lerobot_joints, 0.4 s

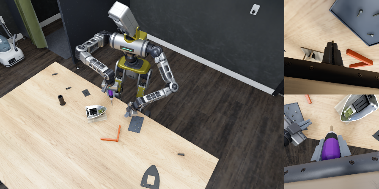R joints 101 9 -97 81 102 -87 61, 451 18 1005, -1 1 -100, 18 -98 -1, 32. L joints 35 42 -49 98 68 -67 -19, 458 139 811, 17 -47 -87, 85 52 -11, 2. Torso joints 418. Base. Camera 1345 524 2222, -62 -19 -76, -35 94 5
{"right_j1.pos": 101.0, "right_j2.pos": 9.1, "right_j3.pos": -96.7, "right_j4.pos": 81.5, "right_j5.pos": 101.8, "right_j6.pos": -86.8, "right_j7.pos": 61.1, "right_grip.pos": 29, "left_j1.pos": 35.2, "left_j2.pos": 42.4, "left_j3.pos": -49.3, "left_j4.pos": 98.1, "left_j5.pos": 68.4, "left_j6.pos": -66.7, "left_j7.pos": -19.4, "left_grip.pos": 2, "t1.pos": 417.7, "forward.pos": 0.0, "left.pos": 0.0, "turn_left.pos": 0.0}

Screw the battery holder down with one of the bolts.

{"right_j1.pos": 101.1, "right_j2.pos": 9.1, "right_j3.pos": -96.6, "right_j4.pos": 81.5, "right_j5.pos": 101.9, "right_j6.pos": -86.9, "right_j7.pos": 61.1, "right_grip.pos": 20, "left_j1.pos": 27.6, "left_j2.pos": 40.0, "left_j3.pos": -42.0, "left_j4.pos": 98.6, "left_j5.pos": 71.3, "left_j6.pos": -60.9, "left_j7.pos": 9.9, "left_grip.pos": 5, "t1.pos": 418.1, "forward.pos": 0.1, "left.pos": 0.0, "turn_left.pos": 0.0}
